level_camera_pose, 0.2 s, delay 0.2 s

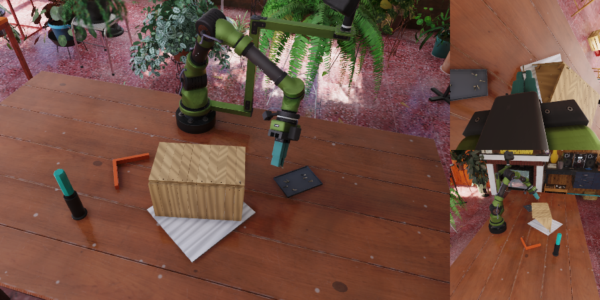R 176 703 676, -18 79 -59, -69 -53 -50, 6. Camera 887, 2 70 72, 100 -2 0
R544676419482579441431447450006

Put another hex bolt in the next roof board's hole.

R534671414479568430486427433000
